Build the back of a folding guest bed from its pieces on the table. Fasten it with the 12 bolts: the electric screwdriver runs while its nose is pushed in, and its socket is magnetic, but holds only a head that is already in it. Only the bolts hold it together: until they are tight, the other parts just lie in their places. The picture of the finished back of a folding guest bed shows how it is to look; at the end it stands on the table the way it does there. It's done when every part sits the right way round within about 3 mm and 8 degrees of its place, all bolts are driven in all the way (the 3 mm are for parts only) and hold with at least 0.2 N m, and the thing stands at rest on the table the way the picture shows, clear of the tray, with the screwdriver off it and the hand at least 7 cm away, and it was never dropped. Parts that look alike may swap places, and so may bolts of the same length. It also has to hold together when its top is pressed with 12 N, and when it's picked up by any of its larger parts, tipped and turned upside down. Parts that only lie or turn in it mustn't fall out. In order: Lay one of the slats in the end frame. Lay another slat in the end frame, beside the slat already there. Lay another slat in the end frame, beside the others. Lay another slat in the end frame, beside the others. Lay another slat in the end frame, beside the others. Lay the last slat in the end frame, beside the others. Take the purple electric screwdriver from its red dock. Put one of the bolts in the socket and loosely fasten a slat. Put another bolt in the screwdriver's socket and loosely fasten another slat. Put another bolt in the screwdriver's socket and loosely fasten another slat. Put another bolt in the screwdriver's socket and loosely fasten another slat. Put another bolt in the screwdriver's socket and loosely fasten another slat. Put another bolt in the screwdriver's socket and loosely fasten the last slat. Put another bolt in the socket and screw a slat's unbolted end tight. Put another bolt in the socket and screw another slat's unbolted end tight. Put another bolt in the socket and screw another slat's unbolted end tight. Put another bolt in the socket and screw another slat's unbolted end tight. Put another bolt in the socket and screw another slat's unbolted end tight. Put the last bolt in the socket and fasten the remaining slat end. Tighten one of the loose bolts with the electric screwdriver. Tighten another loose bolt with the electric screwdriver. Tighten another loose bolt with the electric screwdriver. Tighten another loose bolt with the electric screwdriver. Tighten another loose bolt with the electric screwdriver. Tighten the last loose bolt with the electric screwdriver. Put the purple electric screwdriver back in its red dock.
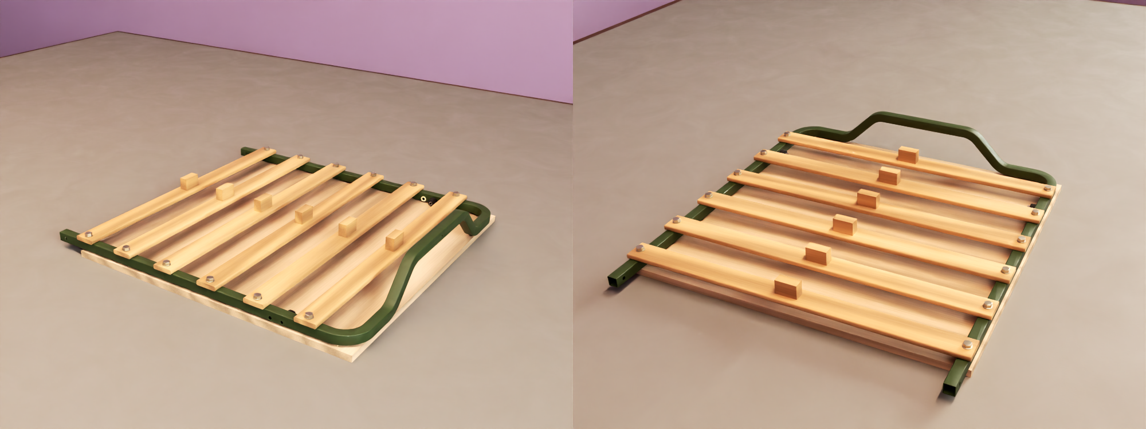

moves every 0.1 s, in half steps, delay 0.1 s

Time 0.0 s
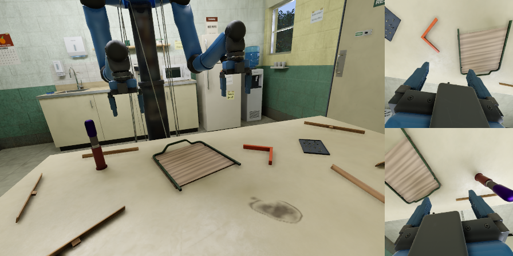C519 R433542427500600501402500481094e395503495 L542533437500600499402500481094e506500504

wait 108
R500504500 L500504500
R500514500e500514500 L500514500e500514500
R500526500e500530500 L500526500e500530500
R500536500e500542500 L498536501e500542500
R500546500e500548500 L500546500e500548500
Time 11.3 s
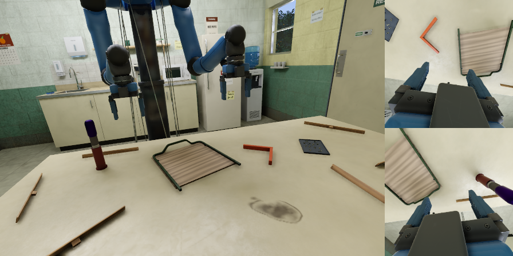C519 R433547427500600501402500481094e395507495 L542538437500600499402500481094e506503504

R500556500e500558500 L500556500e500558500
R500562500e500566500 L500562500e502566499
R498566501e502576499 L500566500e500576497
R498566501e502586496 L500566500e502584496
R500566500e503594495 L500566503e503594495
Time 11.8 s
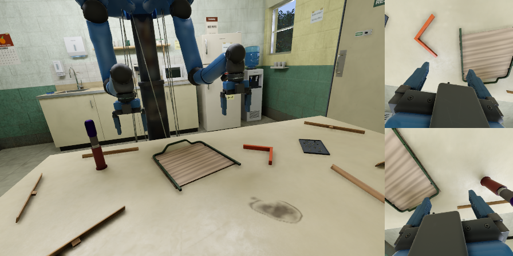C519 R433563427499600501402500481094e394519495 L542555437500600499402500482094e505516505

R500562500e504602492 L500562500e505600491
R500556500e504604492 L500556500e505602488
R500548500e505604491 L500548500e507600486
R500536500e507598489 L500536500e509594485
R500524500e507586489 L500524500e509582485
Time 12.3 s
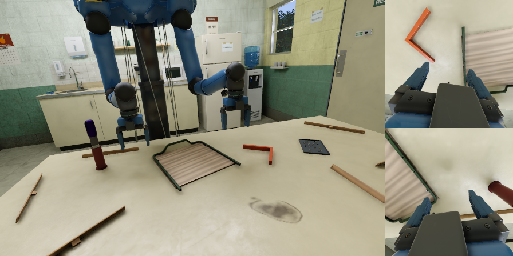C519 R433579427500600501402500481094e394532496 L542570437500600499402500482094e505529506

R500514500e507570489 L500514500e507566486
Re505550491 Le505546488
hold
L500498500
hold
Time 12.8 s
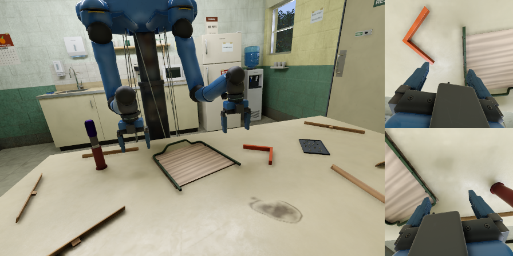C519 R433581427500600501402500481094e394543495 L542573437500600499402500482094e506539504

hold
hold
R500500500
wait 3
R499500498500500500495
R493500485499498498500
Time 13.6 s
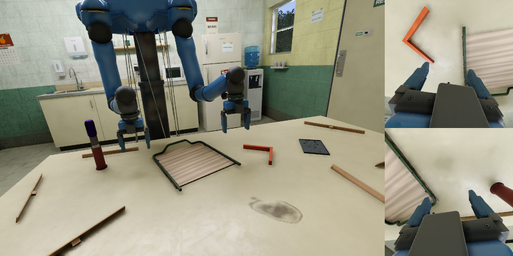C519 R433582427500600501402500481094e394542495 L542573437500600499402500482094e506539504

R485502466497496497485
R473502442499494496500
R462500425498492494489
R450498417495490494500
R444496416493490495490
